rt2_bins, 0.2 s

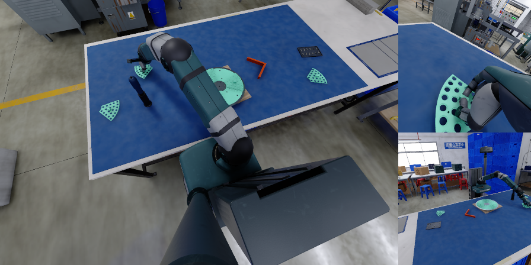R 762 273 21, 1 29 -96, 100 -3 0, 0, tips 18 38 106, 19 56 108, 6 45 63. Base. Camera -7 155 676, 34 -12 -93, -33 -95 0

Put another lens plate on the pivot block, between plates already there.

0 128 128 130 128 128 128 255 128 127 129 128 129 128 128 128 128 128 128 128
